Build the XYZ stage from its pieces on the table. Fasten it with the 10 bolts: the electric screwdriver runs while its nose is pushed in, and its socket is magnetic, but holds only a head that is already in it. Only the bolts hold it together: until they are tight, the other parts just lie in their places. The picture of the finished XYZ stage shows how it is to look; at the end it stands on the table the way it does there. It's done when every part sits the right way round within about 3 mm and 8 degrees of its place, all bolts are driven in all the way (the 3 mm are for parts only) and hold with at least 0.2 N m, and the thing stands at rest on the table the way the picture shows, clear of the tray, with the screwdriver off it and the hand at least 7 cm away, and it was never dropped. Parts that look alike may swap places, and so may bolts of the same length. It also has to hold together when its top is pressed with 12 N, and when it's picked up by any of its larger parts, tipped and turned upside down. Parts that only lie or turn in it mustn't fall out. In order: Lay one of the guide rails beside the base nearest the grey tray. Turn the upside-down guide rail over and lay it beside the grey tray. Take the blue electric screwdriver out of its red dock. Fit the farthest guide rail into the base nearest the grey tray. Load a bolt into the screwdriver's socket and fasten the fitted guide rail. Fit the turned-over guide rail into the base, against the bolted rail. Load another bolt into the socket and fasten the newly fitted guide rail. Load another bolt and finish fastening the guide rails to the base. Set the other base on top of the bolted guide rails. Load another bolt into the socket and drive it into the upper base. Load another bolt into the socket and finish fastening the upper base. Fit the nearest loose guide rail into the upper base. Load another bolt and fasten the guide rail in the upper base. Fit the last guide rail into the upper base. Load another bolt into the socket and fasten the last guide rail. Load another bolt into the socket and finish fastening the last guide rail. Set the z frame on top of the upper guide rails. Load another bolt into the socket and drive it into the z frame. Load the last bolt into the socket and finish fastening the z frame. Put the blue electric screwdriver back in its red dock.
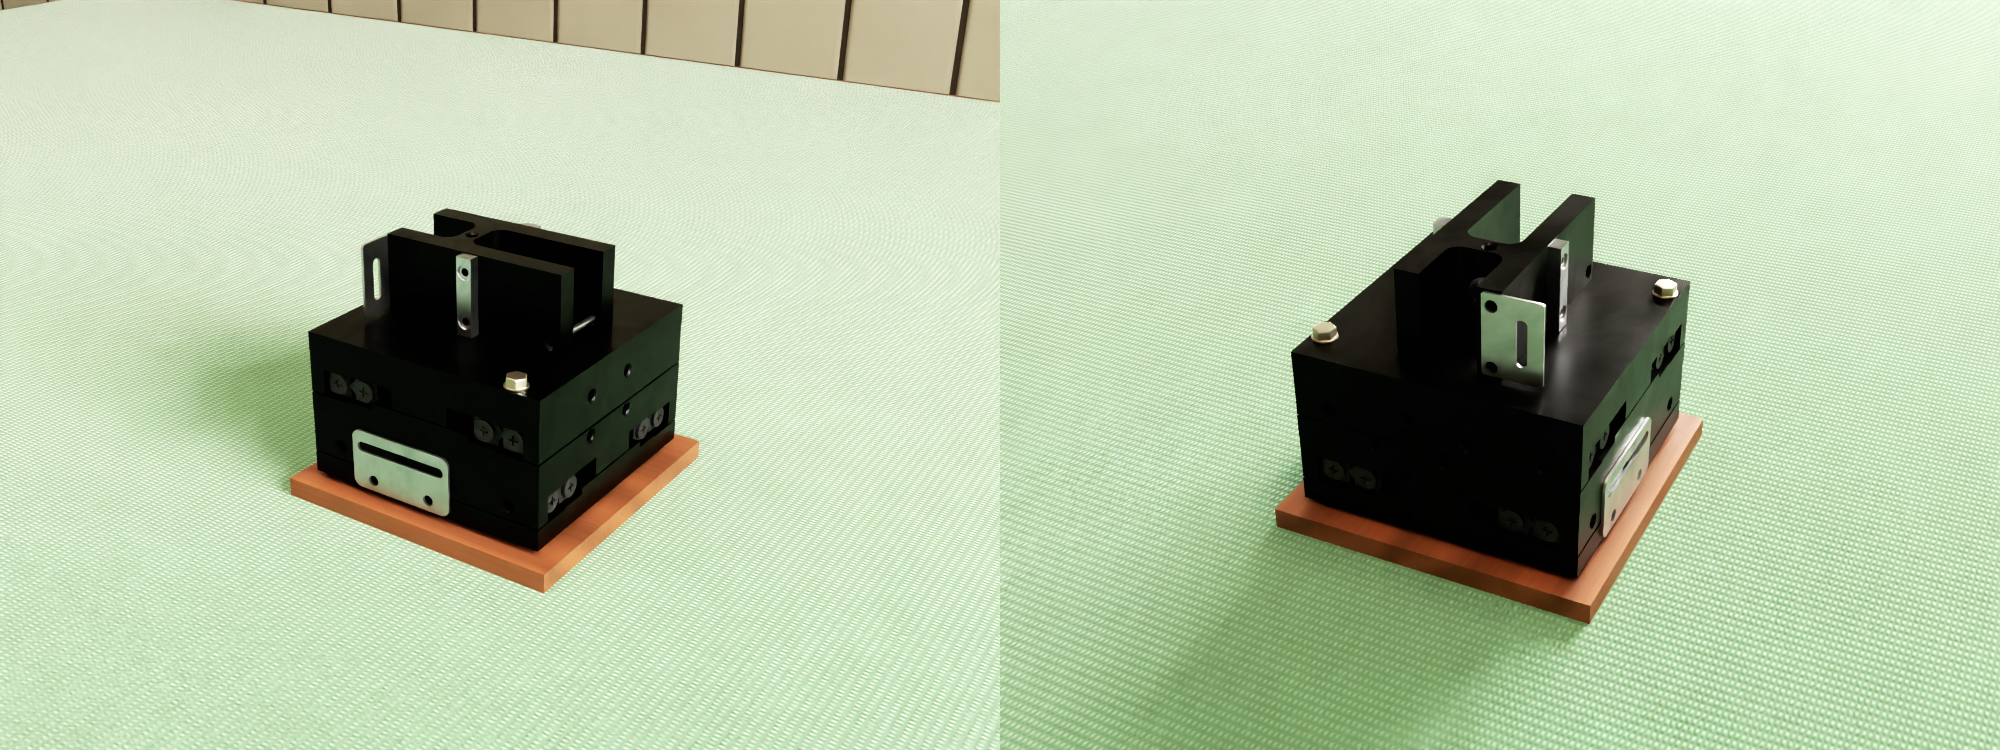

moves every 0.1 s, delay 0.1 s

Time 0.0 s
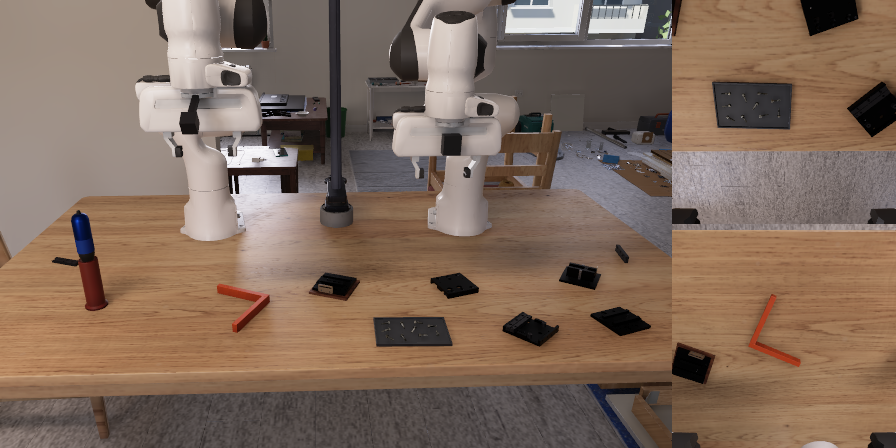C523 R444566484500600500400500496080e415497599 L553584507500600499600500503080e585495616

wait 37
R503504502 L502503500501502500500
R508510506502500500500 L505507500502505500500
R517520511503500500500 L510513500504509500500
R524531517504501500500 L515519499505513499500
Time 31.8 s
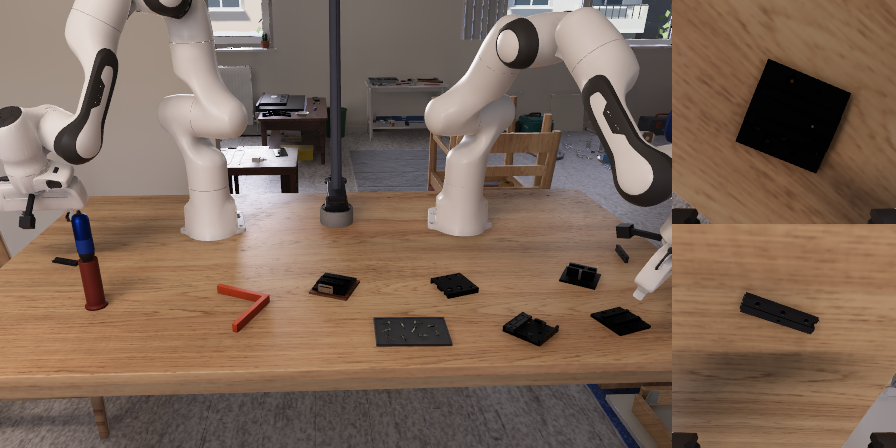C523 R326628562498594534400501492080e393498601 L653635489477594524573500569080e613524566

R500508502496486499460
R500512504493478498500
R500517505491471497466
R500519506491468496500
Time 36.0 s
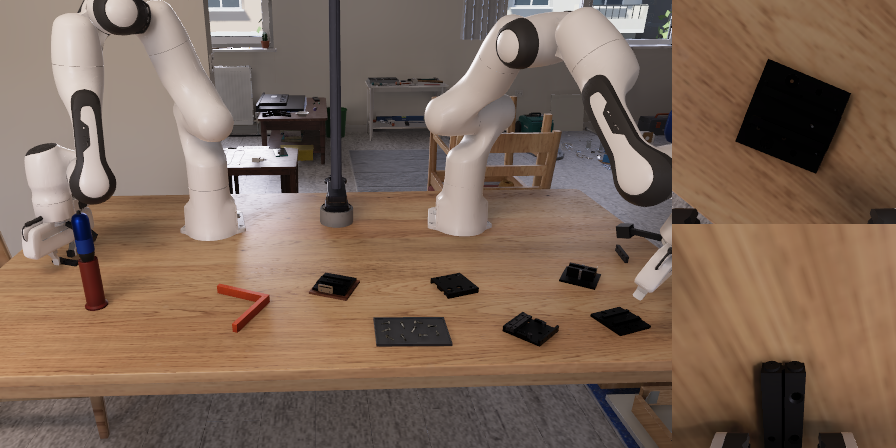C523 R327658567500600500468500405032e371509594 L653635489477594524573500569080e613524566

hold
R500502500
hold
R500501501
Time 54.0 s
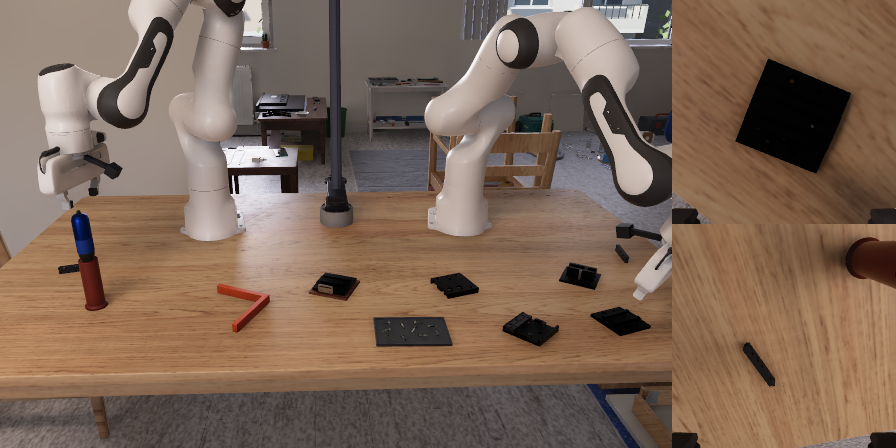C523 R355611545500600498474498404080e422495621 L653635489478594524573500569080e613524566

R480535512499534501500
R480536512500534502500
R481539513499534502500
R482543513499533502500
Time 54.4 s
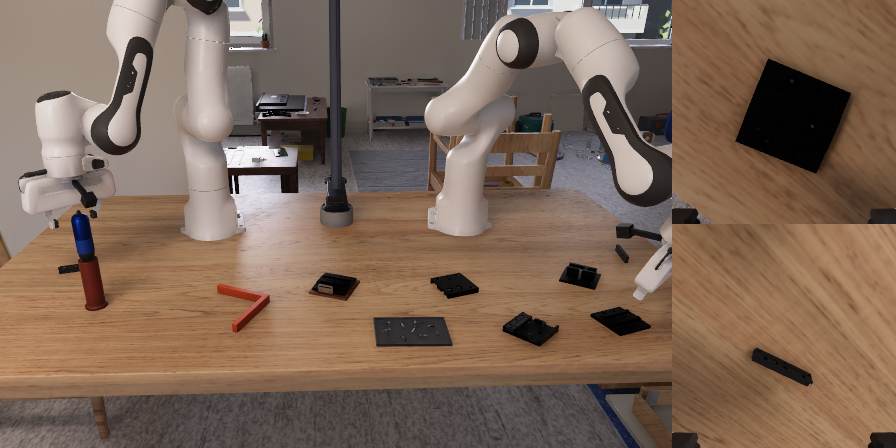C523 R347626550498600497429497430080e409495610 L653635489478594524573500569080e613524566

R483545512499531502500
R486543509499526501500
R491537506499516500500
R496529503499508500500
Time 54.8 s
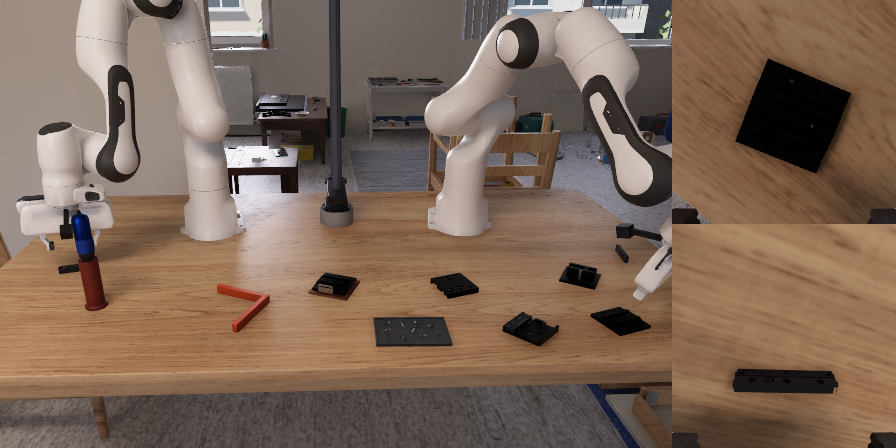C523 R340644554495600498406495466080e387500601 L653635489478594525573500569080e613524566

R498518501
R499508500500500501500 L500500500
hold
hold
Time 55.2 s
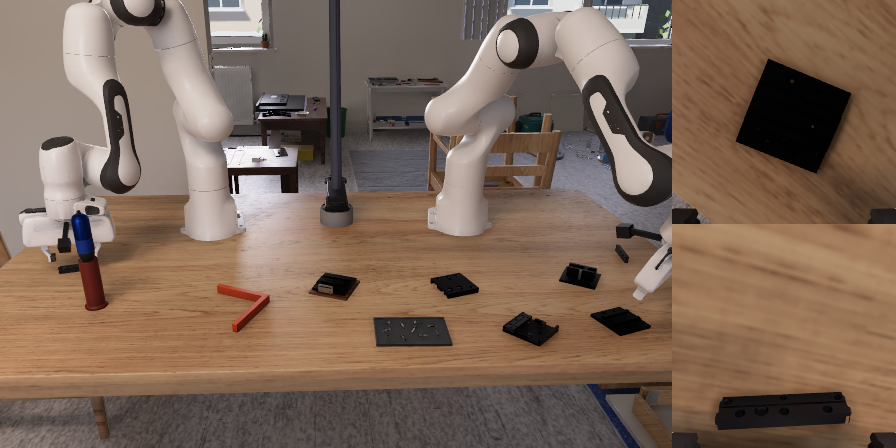C523 R339651555495600498405494470080e378505596 L653635489478594524573500569080e613524566

R500500500
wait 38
R500501500498500499500
R500501501495500499500
R500502503490500498500
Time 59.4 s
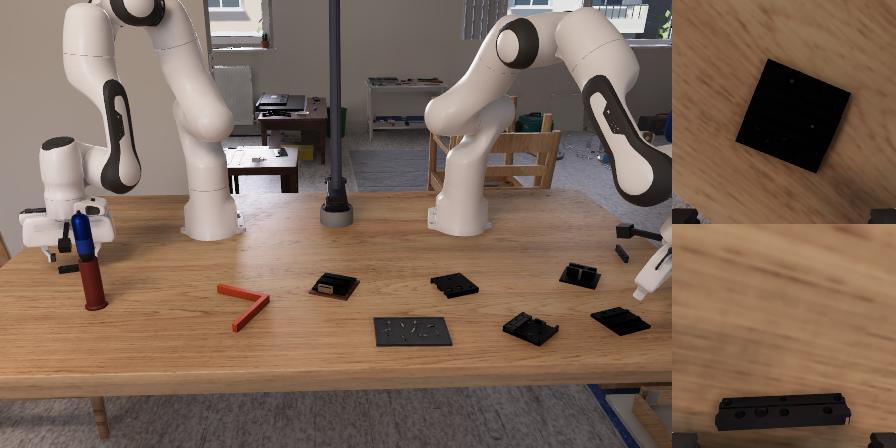C523 R339651555495600497405494470080e378505596 L653635489477594524573500569080e613524566

R500503504486500497500
R500504504484500497500
R500503503483501497500 L500500500
R499502503484501497500
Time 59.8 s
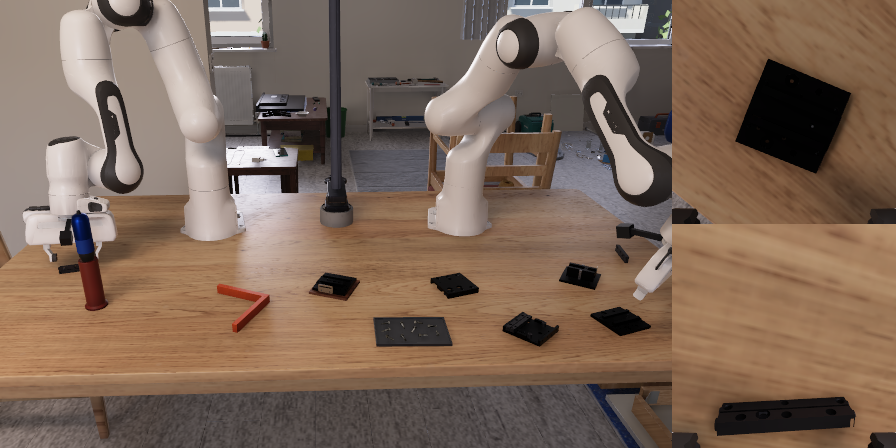C523 R339652556498598480405492471080e368507606 L653635489477594524573500569080e613524566

R499502502485500497500
R500503501488500498500
R500503500493500499500
R501503499
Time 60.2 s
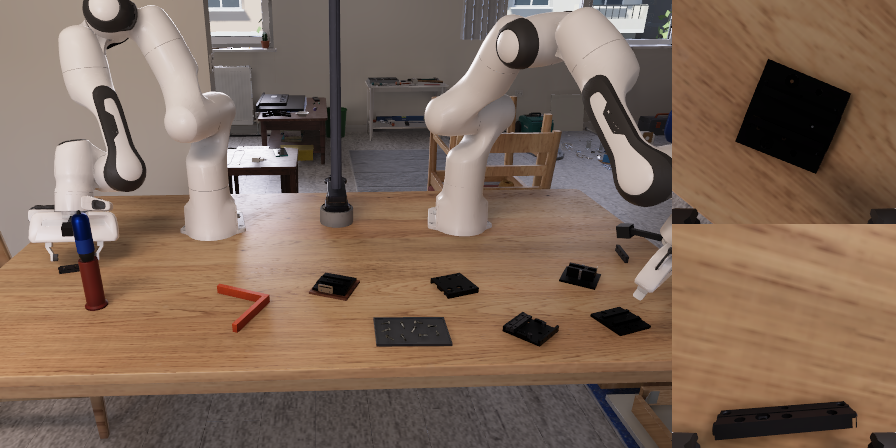C523 R339653557502592460404490473080e357515622 L653635489477594524573500569080e613524566

R500503499 L500500500
R500503499
R499503499
R500503499
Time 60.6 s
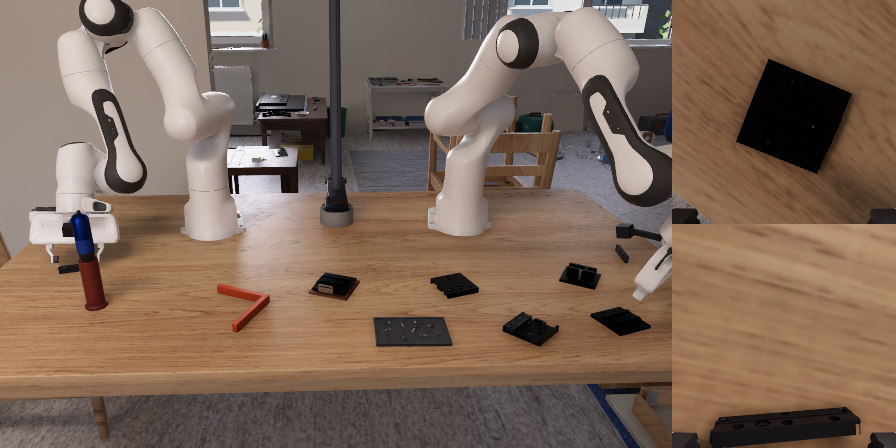C523 R339654556502591458404490473080e355517623 L653635489477594524573500568080e613524566

R501502499
R501502499
hold
R499501499
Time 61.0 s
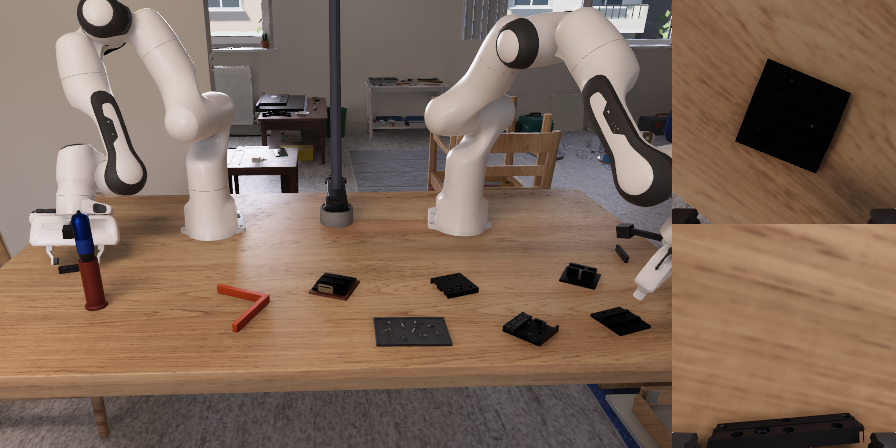C523 R339655556502591458404490473080e354517622 L653635489477594524573500569080e613524566

R498500499
R498501499500500498500
R498502499501499496500
R498502499501498495500
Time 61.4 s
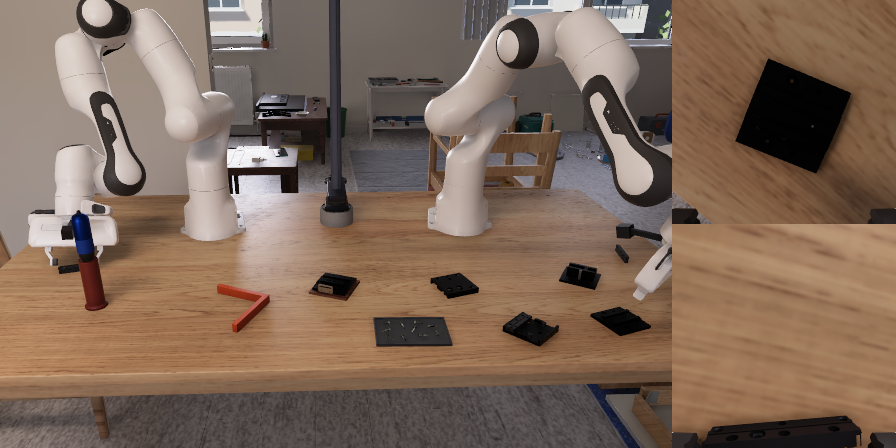C523 R338655556503591458404491473080e353518623 L653635489477594524573500569080e613524566

R498501498501497496500
R499501499501498496500
R499502499501498496500
hold
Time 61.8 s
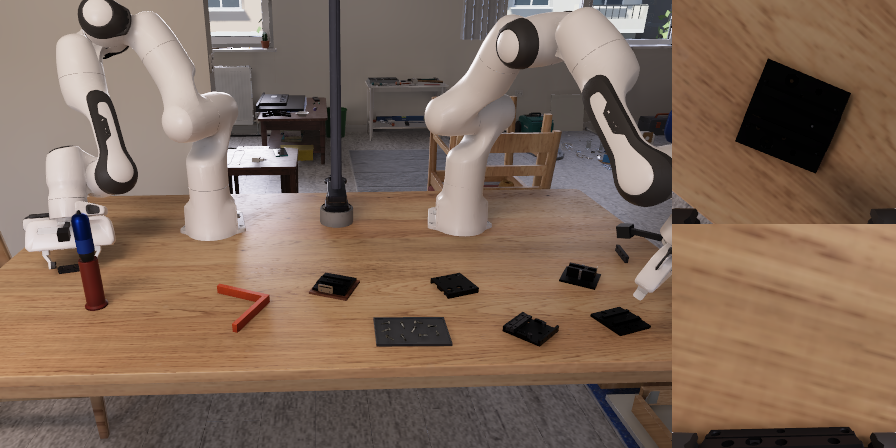C523 R338656555510591460405498470080e352520628 L653635489477594524573500569080e613524566

R499500500500500499500
R500500500
hold
hold
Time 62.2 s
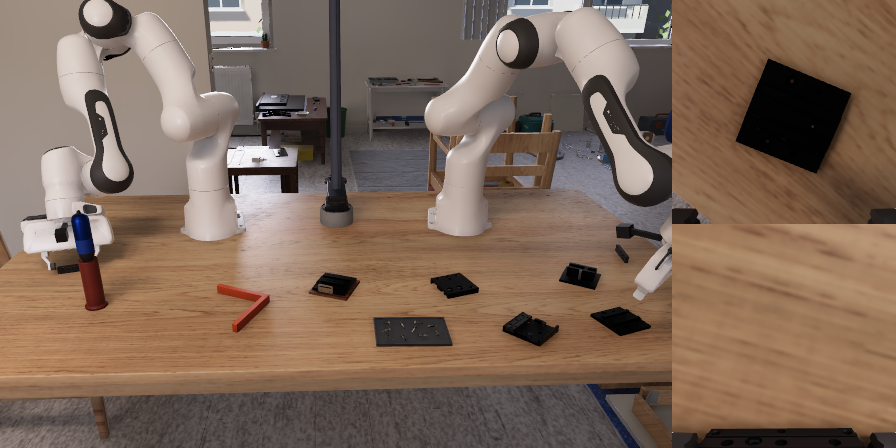C523 R338656555513591461405500469080e352521631 L653635489477594524573500569080e613524566

R500500500
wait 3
R500500500500500500497
hold
hold
R500500500500500500497
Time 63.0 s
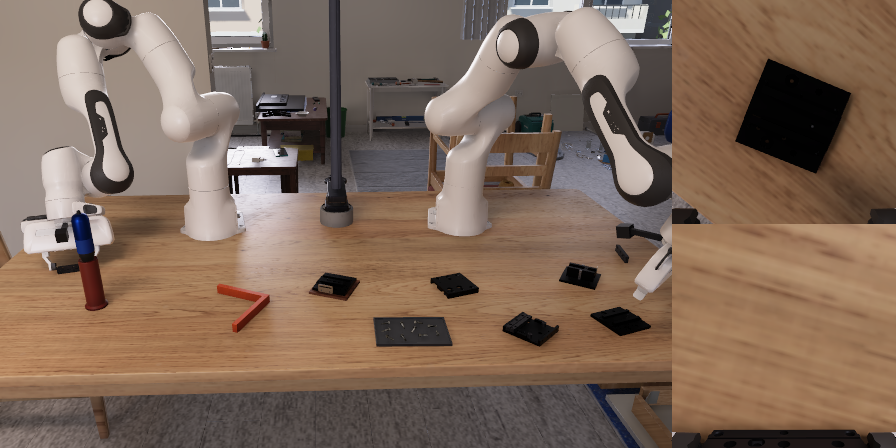C523 R338656555513591461405500469077e352521630 L653635489477594524573500569080e613524566

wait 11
R500500500502500501500
R500500500505500502500
R500500499510500503500
R500500499515500504500 L500500500
R500499498518499505500
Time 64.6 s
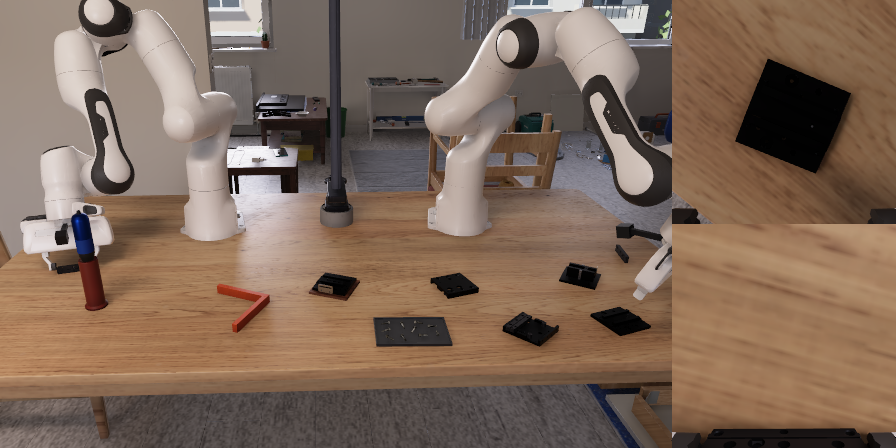C523 R338656555511594468405500470077e355517622 L653635489478594524573500569080e613524566

R500499497519500506500
R500500497519500507500e529488453
R500499497519500507500 L500500500
R500500498520499506500
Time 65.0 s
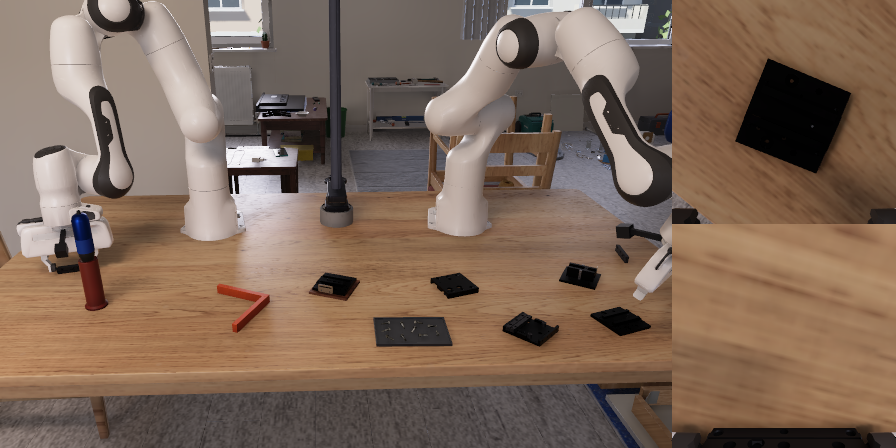C523 R338657554503600494405501470077e366510601 L653635489478594524573500569080e613524566

R501501498519499506500 L500500500
R501501498517500506500
R501501497515500505500
R501502496507500502500
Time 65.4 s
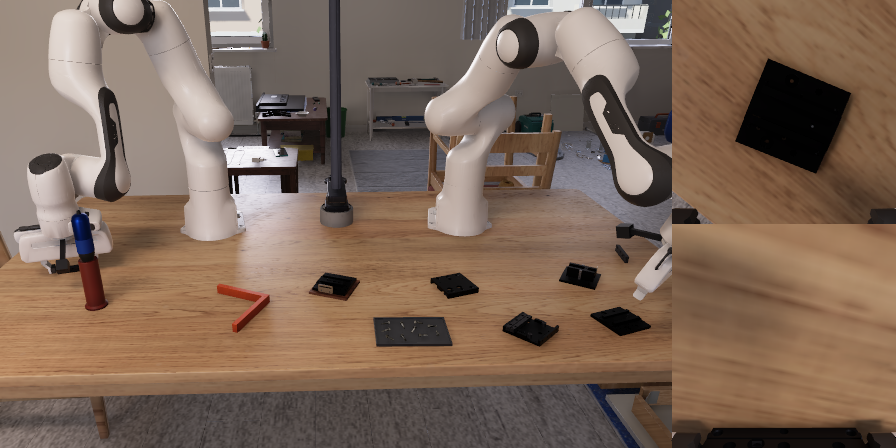C523 R338657553494598520405500470077e373509591 L653635489478594524573500569080e613524566

R501503496497499499500
R501504497489500497500
R501505497485500495500
R501505498486500495500
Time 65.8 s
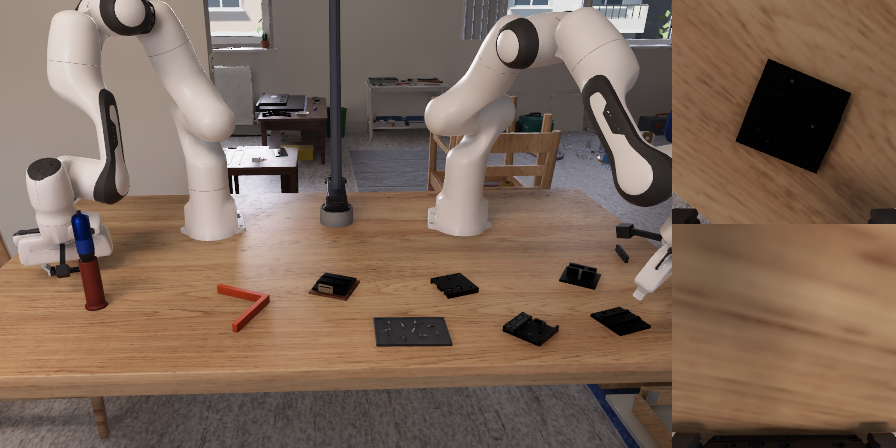C523 R339658552494598519405500470077e373510590 L653635489477594524573500569080e613524566

R501505499488500496500
R501505499492500497500
R500504500495500498500 L500500500
hold
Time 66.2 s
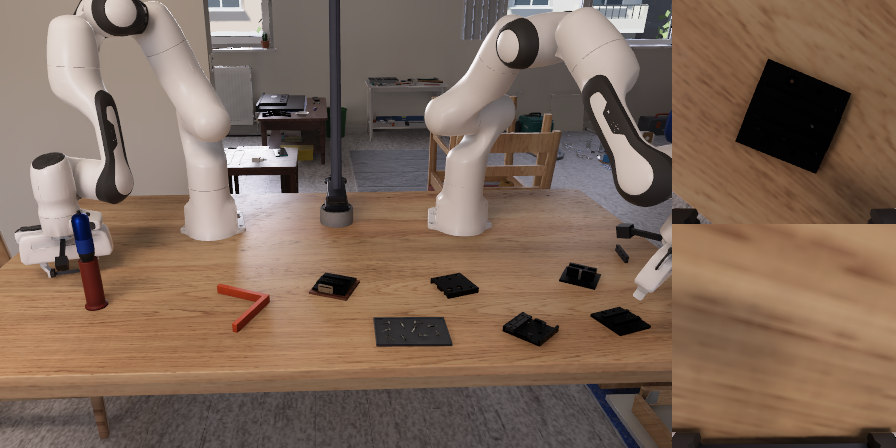C523 R339659551499600503405500469077e368511594 L653635489477594524573500569080e613524566

R500502501499500499500
hold
hold
hold
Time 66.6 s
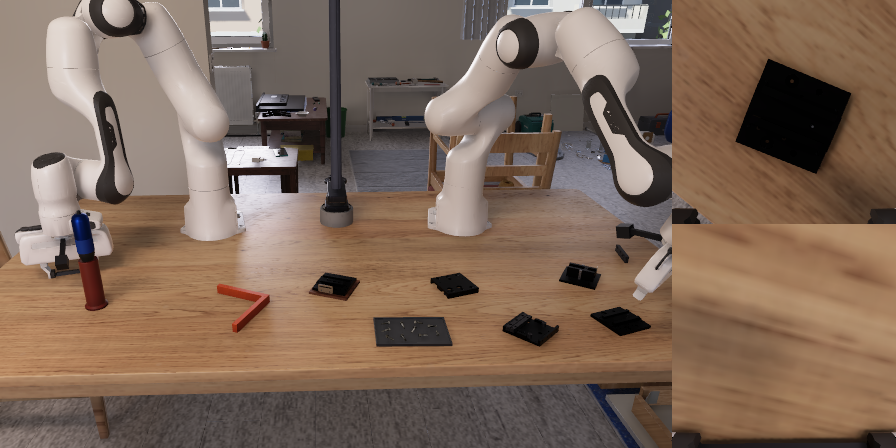C523 R339659550500600500405500469077e367511594 L653635489477594524573500569080e613524566

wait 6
R500501501500500499503
hold
hold
hold
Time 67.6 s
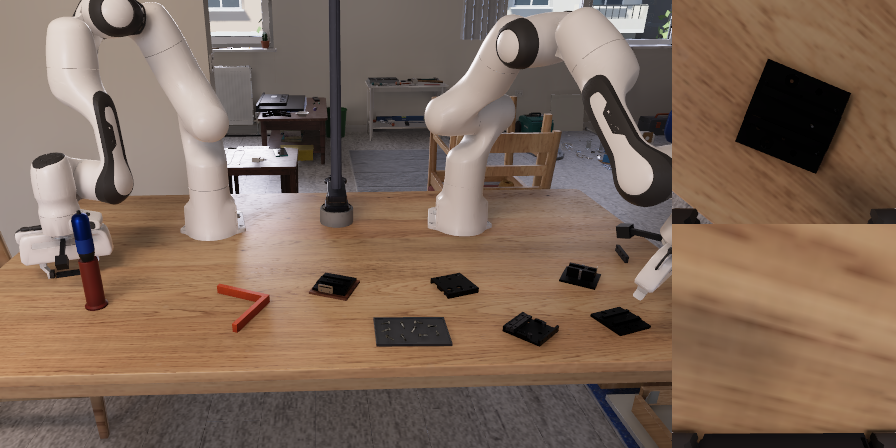C523 R339659551500600500405500469080e367511594 L653635489477594524573500569080e613524566

hold
R500499500499500502500
R500498500498500504500
R500498500498500505500
R500498500499500505500
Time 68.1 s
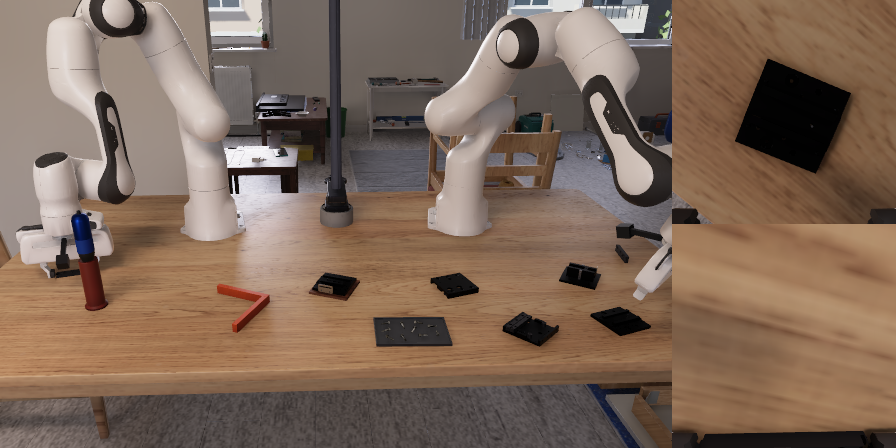C523 R339659551498600499405497469080e368511593 L653635489477594524573500569080e613524566

R500498499499500505500
R500498499499500504500
R500499500499500502500
hold
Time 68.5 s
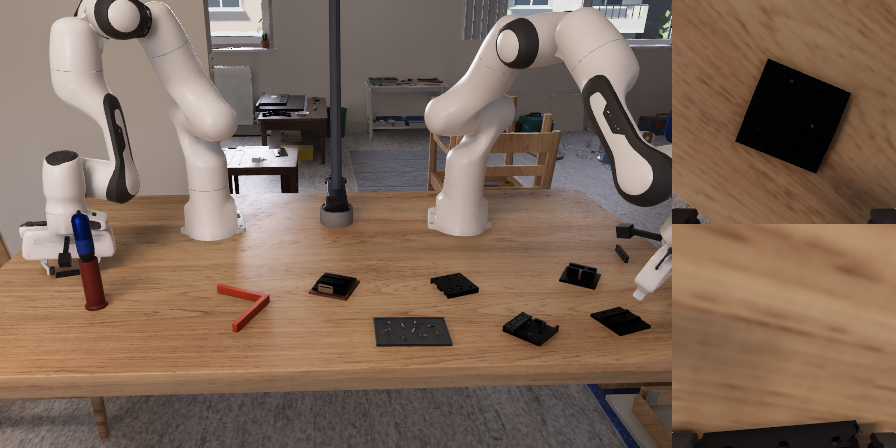C523 R339658551491600497405490469080e372511588 L653635489478594524573500569080e613524566

hold
hold
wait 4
R500499500
R500498500
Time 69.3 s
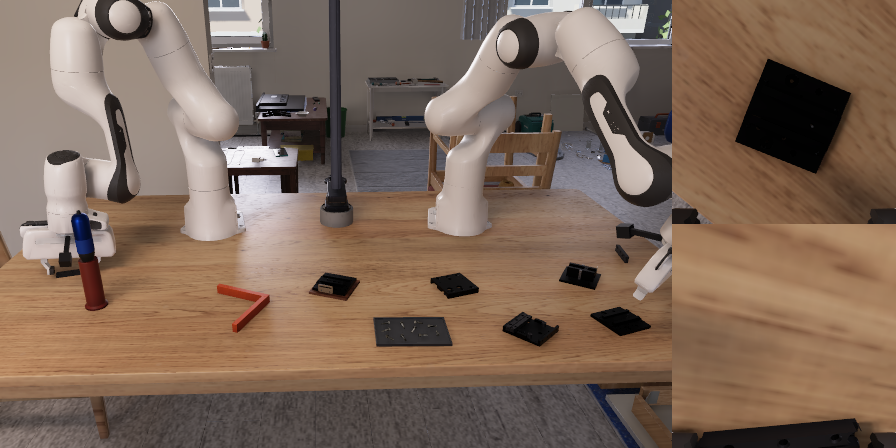C523 R339658551490599496405490469080e373511587 L653635489477594524573500569080e613524566

R500495500
R500492501500500499500
R500491503501500498500
R500492505501500497500
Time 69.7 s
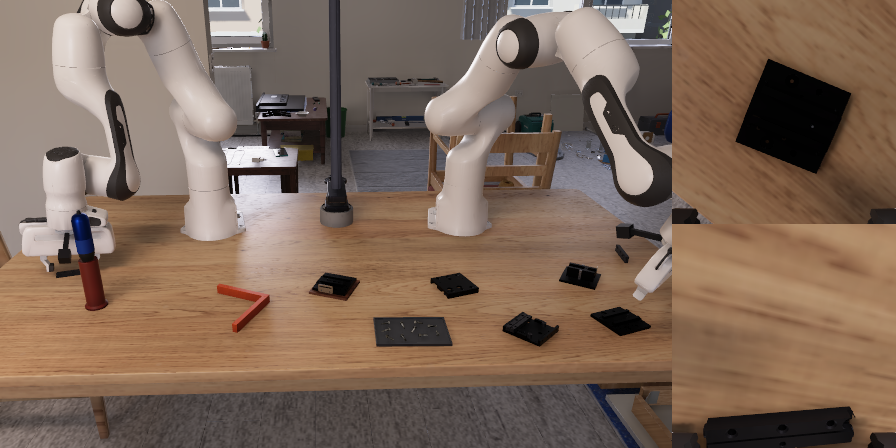C523 R339655551491600497405490469080e373509590 L653635489477594524573500569080e613524566

R500493505501500497500
R500496504
hold
hold
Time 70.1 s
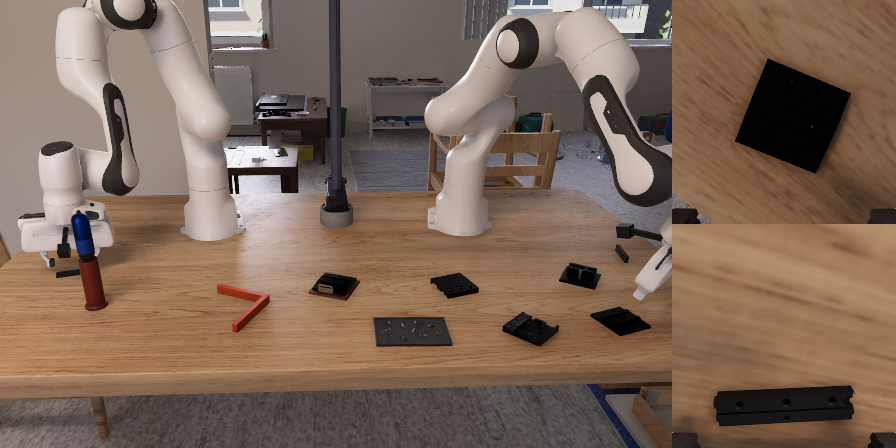C523 R339653553494600498405494469080e373507596 L653635489477594524573500569080e613524566

R500500500
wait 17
R500502500
R500503499
R501505499500500499500
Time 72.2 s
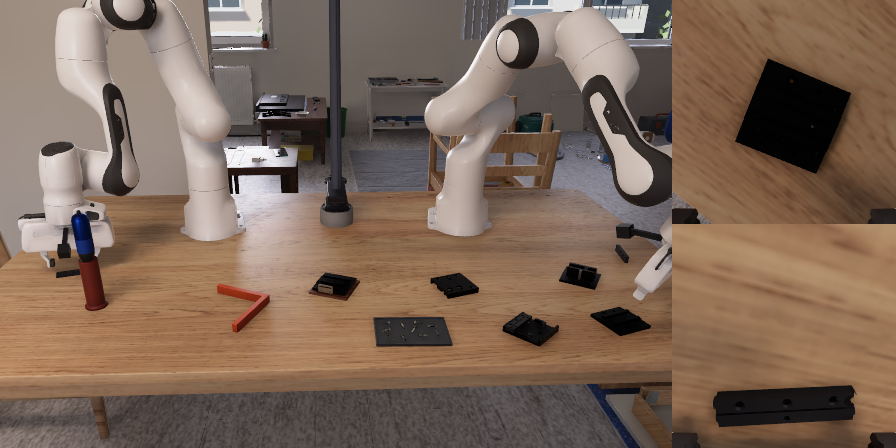C523 R339654553494600498405494469080e373507596 L653635489477594524573500569080e613524566

R501505498
R501506499500499500500
R500504499
R500503500
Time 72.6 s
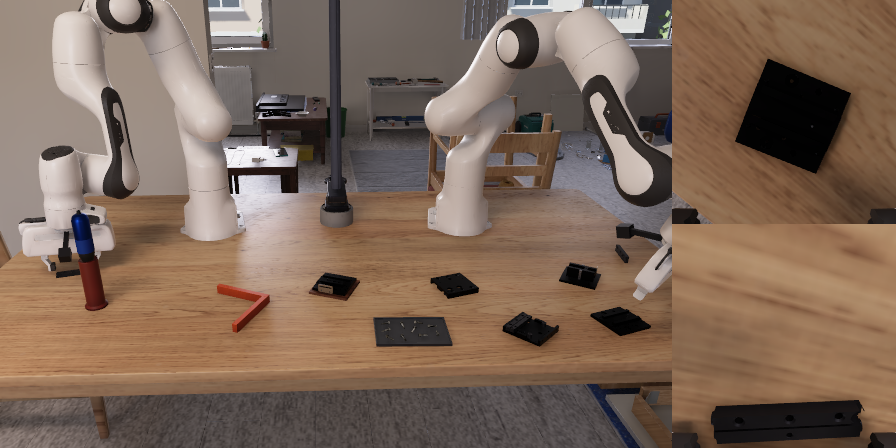C523 R339656552495600498405494468080e372509594 L653635489477594524573500569080e613524566

R500503500
R501504500
hold
R500502500
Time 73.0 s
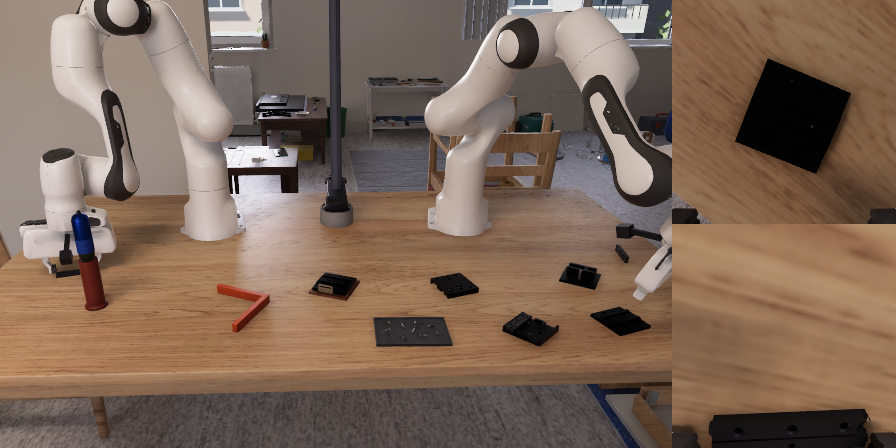C523 R339657552495600498405494468080e371510593 L653635489477594524573500569080e613524566

R499502499
R497501498
R496500498500500499500
R497500499501500498500
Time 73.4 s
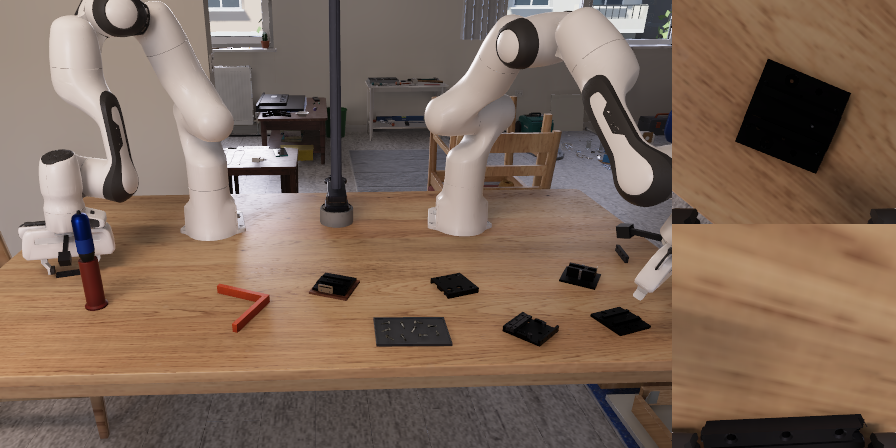C523 R338658552495600498405494468080e370510592 L653635489477594524573500569080e613524566

R498501500501500497500
R498501500501500497500
R497502500
R497502499500500498500
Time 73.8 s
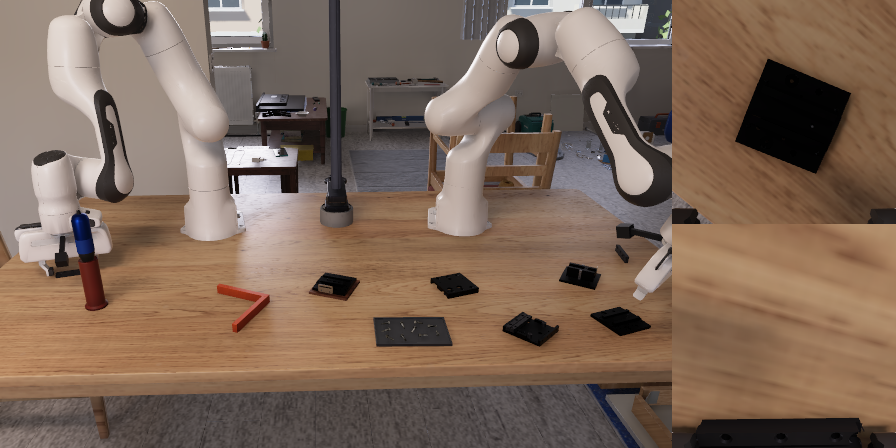C523 R338658552499600499405499468080e368511595 L653635489477594524573500569080e613524566

hold
hold
hold
hold
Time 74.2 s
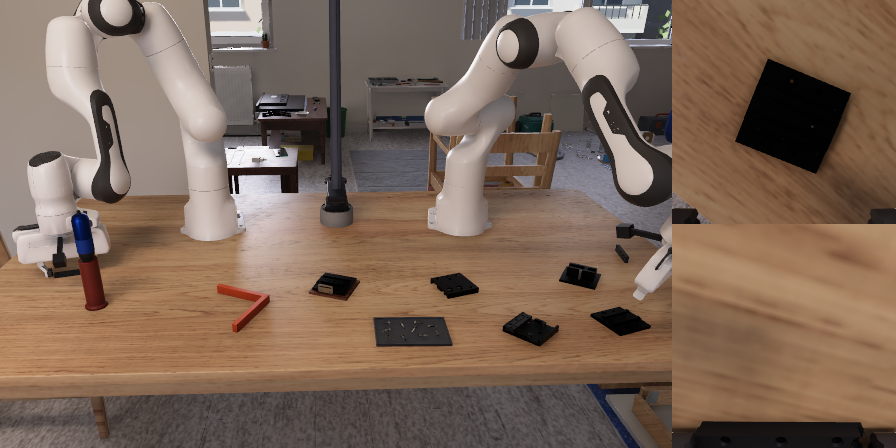C523 R337659551501600499405501468080e366511596 L653635489477594524573500569080e613524566

hold
R500500500501500500500
hold
hold
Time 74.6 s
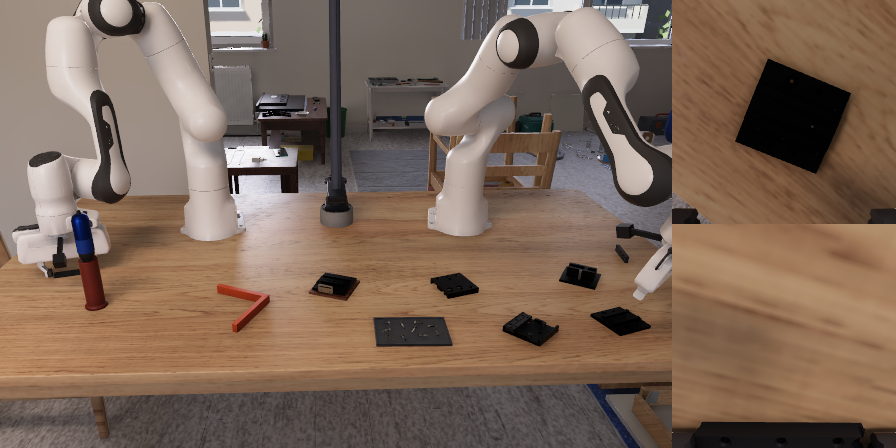C523 R337659551501600500405501468080e366511596 L653635489477594524573500569080e613524566

hold
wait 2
R500500500500500500488
hold
hold
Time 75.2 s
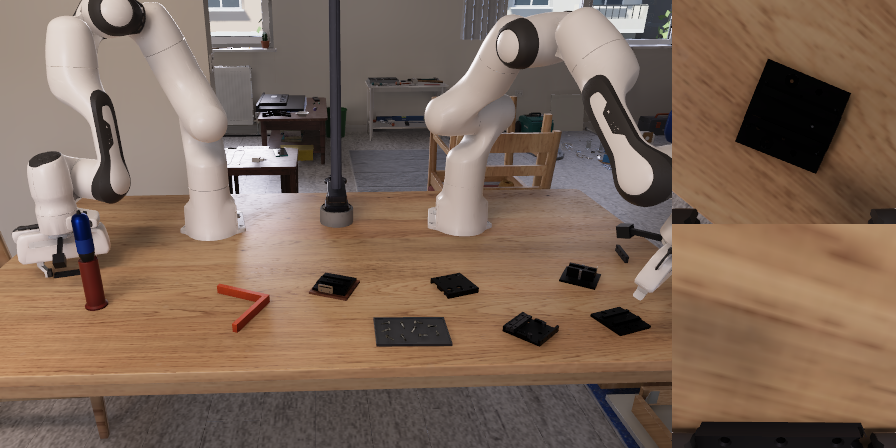C523 R337659551501600500405501468079e367511596 L653635489477594524573500569080e613524566

hold
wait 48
R500496500
R499491500
R499482500
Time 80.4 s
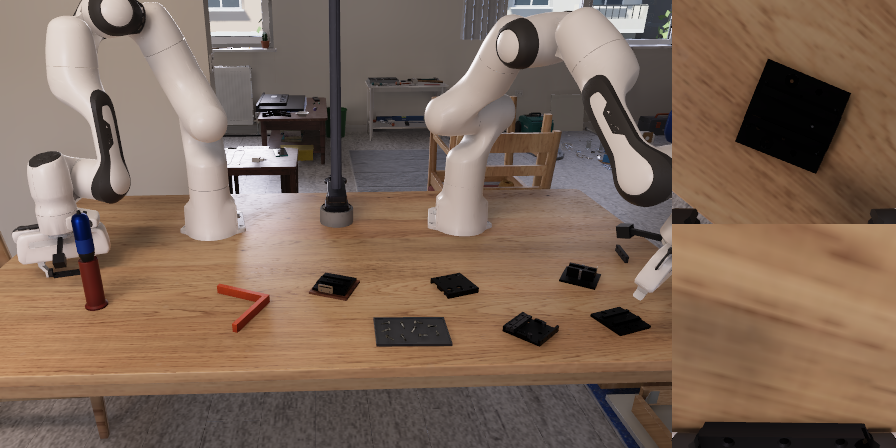C523 R337658551501600500405501468077e367511596 L653635489477594524573500569080e613524566

R500473500500498500500
R502461498500496500500
R505453496500494500500
R506448496500492500500
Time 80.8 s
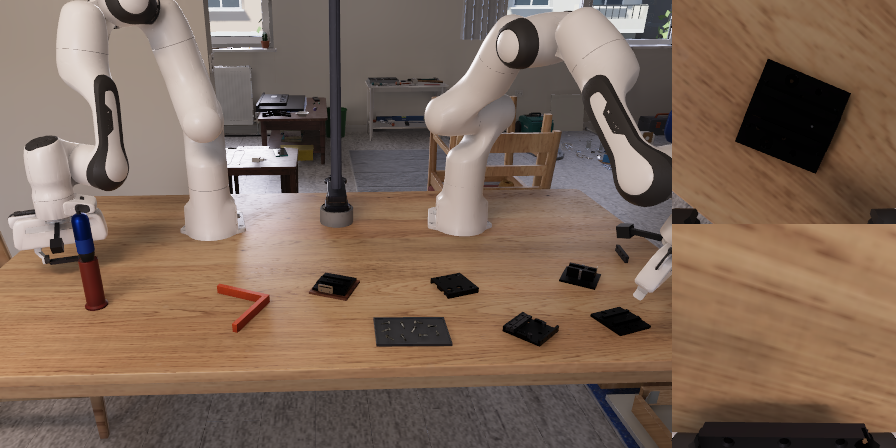C523 R337647551501600500406501465077e376504602 L653635489477594524573500569080e613524566

R507446498501491500500
R508445498501492500500
R509446496501491500500
R511448493500488499500e561502510
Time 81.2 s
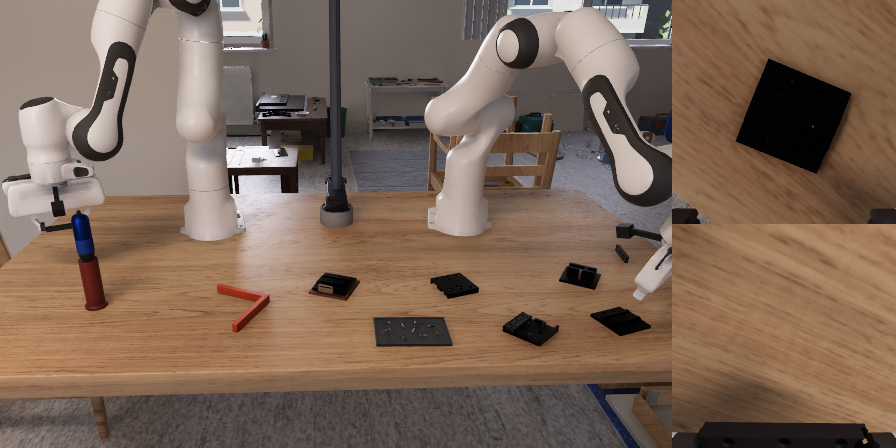C523 R340624550500600500411500454077e407496604 L653635489477594524573500569080e613524566

R514450490500484499500
R521456486500477500500
R528462482500471500500
R535469480501467499500
